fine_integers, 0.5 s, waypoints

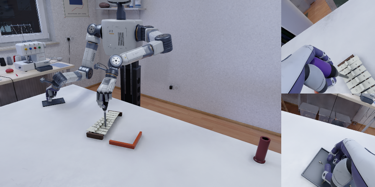R 521 -365 16, 27 -16 -95, -52 -85 0, 0, tips 17 36 106, 19 58 108, 6 44 74, -10 41 66, -22 39 60. L 698 207 172, -1 0 -100, -100 0 1, 27, tips 15 -23 124, 23 -65 125, 6 -65 125, -10 -44 56, -22 -42 51. Base. Camera 1510 714 617, -87 -33 -38, -36 93 1
52098,-36466,1560,29070,-8171,4671,0,1723,3593,10635,1871,5778,10774,614,4396,7431,-1023,4059,6585,-2163,3887,5983,69758,20692,17242,22202,-22122,-16,2706,1454,-2263,12374,2345,-6467,12527,587,-6472,12543,-1016,-4354,5618,-2161,-4176,5055,0,0,0

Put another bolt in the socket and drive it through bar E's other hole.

52064,-36474,1580,29072,-8174,4677,0,1729,3576,10639,1865,5793,10772,574,4410,7379,-1024,4070,6554,-2154,3941,5949,69771,20669,17063,22207,-22124,-10,1175,1831,-5759,10979,2106,-4858,11942,554,-5096,11945,-1013,-4351,5592,-2116,-4164,5116,3,20,0
